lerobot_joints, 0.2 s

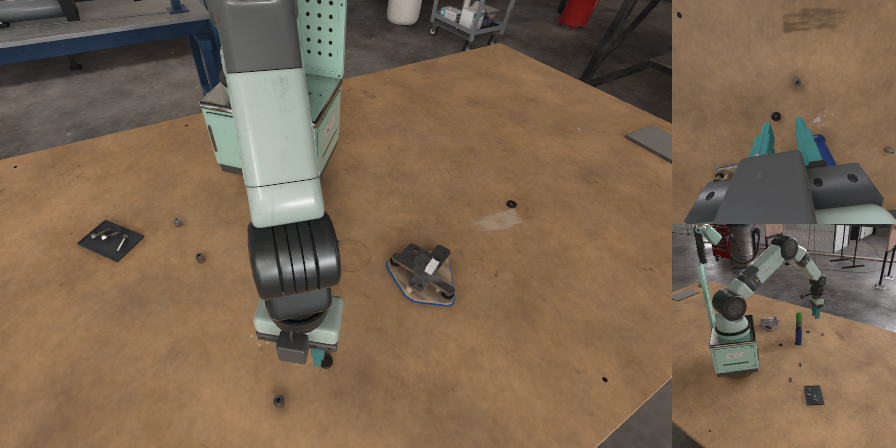R joints -28 52 1 86 -2 42 23, 487 237 133, 0 0 -100, 12 -99 0, 32. Camera 656 318 605, -65 -16 -75, -27 96 3
{"j1.pos": -27.9, "j2.pos": 52.4, "j3.pos": 1.4, "j4.pos": 86.0, "j5.pos": -2.0, "j6.pos": 41.8, "j7.pos": 23.2, "grip.pos": 34}

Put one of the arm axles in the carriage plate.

{"j1.pos": -25.1, "j2.pos": 58.5, "j3.pos": 1.9, "j4.pos": 82.4, "j5.pos": -2.5, "j6.pos": 38.8, "j7.pos": 19.9, "grip.pos": 34}
